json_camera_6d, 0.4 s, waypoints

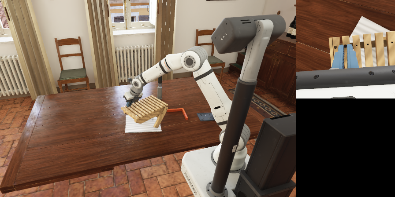R -127 40 1292, -35 62 70, 78 -22 59, 6. Base. Camera 874, 0 -86 -50
{"arm": {"position": [-0.127, 0.040, 1.292], "rotation": [-0.522, -0.752, 0.402, 0.776, -0.223, 0.590], "gripper": 0.006}, "base": [0.000, 0.000, 0.000]}

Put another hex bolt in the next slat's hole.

{"arm": {"position": [-0.127, 0.042, 1.293], "rotation": [-0.522, -0.752, 0.401, 0.775, -0.223, 0.591], "gripper": 0.000}, "base": [0.000, 0.000, 0.000]}
